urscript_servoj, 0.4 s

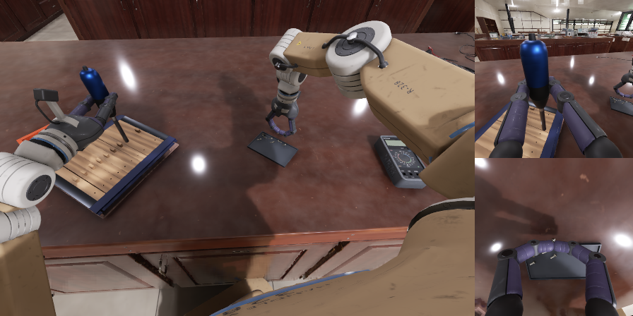R joints 93 25 -129 36 -65 30 -92, 510 -426 18, 0 0 -100, -94 -35 0, 0, tips 0 -8 129, 0 6 130. L joints 29 -10 -5 101 -39 -41 110, 580 19 265, 78 -62 -9, -62 -78 4, 23, tips 0 -6 151, 0 -45 156. Torso joints 438. Base. Head -28 50. Camera 97 -38 542, 56 -30 -77, -47 -88 0
servoj([1.6149, 0.4325, -2.2430, 0.6247, -1.1338, 0.5287, -1.6139]) # right
rq_move(255) # right
set_thumb([0.000, -0.008, 0.129]) # right
set_index([0.000, 0.006, 0.130]) # right
servoj([0.5108, -0.1762, -0.0803, 1.7588, -0.6891, -0.7133, 1.9213]) # left
rq_move(209) # left
set_thumb([0.000, -0.006, 0.151]) # left
set_index([0.000, -0.045, 0.156]) # left
set_torso([0.438])
set_base([0.000, 0.000, 0.0000])
set_head([-0.4881, 0.8739])

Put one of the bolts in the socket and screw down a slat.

servoj([1.6517, 0.5896, -2.0523, 1.0056, -1.1885, 0.2676, -1.4618]) # right
set_thumb([0.000, -0.005, 0.128]) # right
set_index([0.000, -0.001, 0.125]) # right
servoj([0.5117, -0.1755, -0.0807, 1.7596, -0.6894, -0.7144, 1.9209]) # left
rq_move(239) # left
set_thumb([0.003, -0.060, 0.103]) # left
set_index([-0.003, 0.027, 0.138]) # left
